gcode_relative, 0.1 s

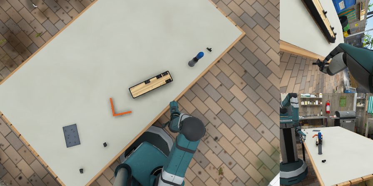R 431 187 49, 33 -22 -92, 57 83 0, 7, tips 15 29 124, 17 57 126, 6 45 63. Base. Camera 210 330 1386, 8 7 -99, 71 -70 1

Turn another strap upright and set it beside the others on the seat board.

G91 G1 X0.0 Y0.0 Z0.0 A0.0 B0.0 C0.0 S0.0
M100 (base) -12.2 0.0 0.0
